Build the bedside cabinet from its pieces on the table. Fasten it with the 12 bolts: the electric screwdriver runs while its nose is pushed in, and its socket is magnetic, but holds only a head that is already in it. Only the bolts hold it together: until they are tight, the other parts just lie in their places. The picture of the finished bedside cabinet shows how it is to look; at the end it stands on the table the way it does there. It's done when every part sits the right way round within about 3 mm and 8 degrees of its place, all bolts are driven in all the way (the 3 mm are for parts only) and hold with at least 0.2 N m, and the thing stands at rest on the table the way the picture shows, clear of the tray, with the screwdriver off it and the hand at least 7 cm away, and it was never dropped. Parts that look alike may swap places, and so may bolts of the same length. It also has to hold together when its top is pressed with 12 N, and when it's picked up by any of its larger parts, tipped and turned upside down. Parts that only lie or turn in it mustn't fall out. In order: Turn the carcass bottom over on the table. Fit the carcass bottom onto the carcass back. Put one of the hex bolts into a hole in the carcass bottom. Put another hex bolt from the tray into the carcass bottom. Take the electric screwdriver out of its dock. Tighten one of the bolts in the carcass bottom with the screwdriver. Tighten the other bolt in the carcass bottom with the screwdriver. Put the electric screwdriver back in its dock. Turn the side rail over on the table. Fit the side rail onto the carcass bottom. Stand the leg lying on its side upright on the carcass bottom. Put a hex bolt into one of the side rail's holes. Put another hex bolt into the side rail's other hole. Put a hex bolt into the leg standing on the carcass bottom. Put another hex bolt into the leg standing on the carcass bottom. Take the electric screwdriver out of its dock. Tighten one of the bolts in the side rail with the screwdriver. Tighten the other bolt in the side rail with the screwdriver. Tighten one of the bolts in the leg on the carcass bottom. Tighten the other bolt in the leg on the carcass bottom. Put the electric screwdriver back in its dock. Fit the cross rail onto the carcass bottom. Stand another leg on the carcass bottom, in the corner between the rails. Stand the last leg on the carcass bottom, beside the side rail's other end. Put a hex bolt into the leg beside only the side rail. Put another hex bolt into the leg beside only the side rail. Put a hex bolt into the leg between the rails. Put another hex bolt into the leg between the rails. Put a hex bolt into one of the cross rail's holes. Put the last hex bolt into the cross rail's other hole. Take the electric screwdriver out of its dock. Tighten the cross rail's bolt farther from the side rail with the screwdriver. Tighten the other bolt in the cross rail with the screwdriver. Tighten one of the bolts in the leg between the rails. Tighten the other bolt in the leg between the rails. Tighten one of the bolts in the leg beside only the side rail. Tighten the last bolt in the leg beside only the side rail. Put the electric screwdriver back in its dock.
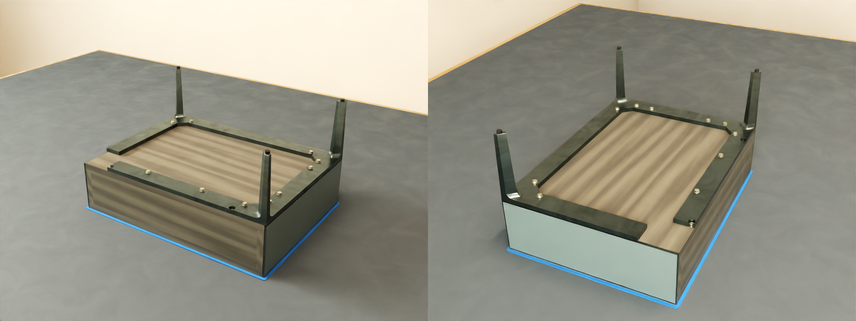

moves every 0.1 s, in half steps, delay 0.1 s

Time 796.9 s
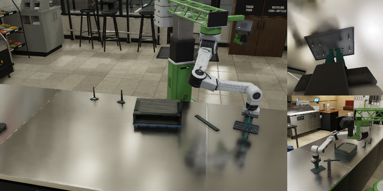C527 R663738605501600500589499455011e581664629

R501514498
R500512500
R502510501
hold
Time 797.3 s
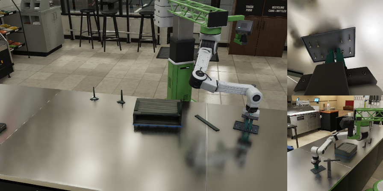C527 R663741604501600500590499456011e582665629

hold
R500500500500500500489
hold
hold
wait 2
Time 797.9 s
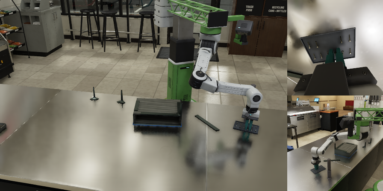C527 R663741604501600500590499456007e582666629

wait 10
R498498501
R498490499
R499484498500504500500
R501486498500514500500
